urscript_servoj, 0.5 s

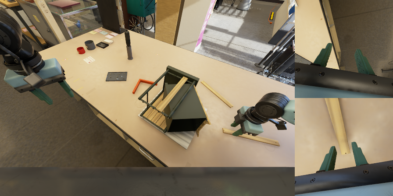R joints 100 78 -102 112 77 -68 -38, 396 -426 42, 0 -1 -100, -96 26 0, 38. L joints 120 63 -83 120 -82 99 -93, 419 297 269, 0 0 -100, -49 87 0, 56. Torso joints 429. Base. Head 0 52. Camera 177 0 571, 62 0 -79, 0 -100 0
servoj([1.7503, 1.3529, -1.7774, 1.9483, 1.3436, -1.1843, -0.6580]) # right
rq_move(168) # right
servoj([2.0921, 1.1079, -1.4471, 2.0968, -1.4258, 1.7273, -1.6244]) # left
rq_move(126) # left
set_torso([0.429])
set_base([0.000, 0.000, 0.0000])
set_head([-0.0009, 0.9075])

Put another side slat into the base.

servoj([1.7344, 1.3176, -1.8249, 1.9090, 1.3146, -1.1220, -0.6405]) # right
servoj([2.0964, 1.1083, -1.4444, 2.0972, -1.4227, 1.7308, -1.6239]) # left
set_torso([0.428])
